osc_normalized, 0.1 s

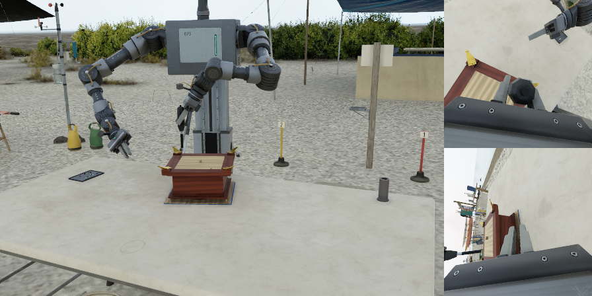R 517 -266 161, 62 62 -47, 11 -67 -74, 9. L 476 -32 309, 19 -55 -81, -95 -32 -1, 31. Base. Camera 2355 507 698, -95 -18 -26, -18 98 -2

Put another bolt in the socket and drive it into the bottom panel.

[-0.029, -0.082, -0.028, 0.086, 0.181, -0.129, 0.82, -0.039, 0.048, -0.026, 0.000, 0.000, -0.027, 0.99, 0.000, 0.000, 0.000]
